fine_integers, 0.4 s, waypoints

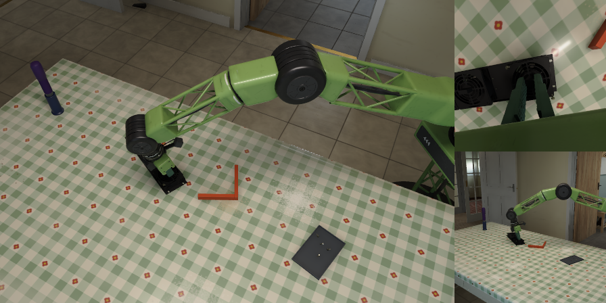R 1065 -193 33, -23 -9 -97, -41 91 1, 16. Base. Camera 1068 584 1084, -16 -60 -78, -97 25 0
106478,-19268,3310,6134,-28249,616,1649,0,0,0

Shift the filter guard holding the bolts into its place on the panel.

106479,-19265,3510,6120,-28235,661,0,2,-3,-3
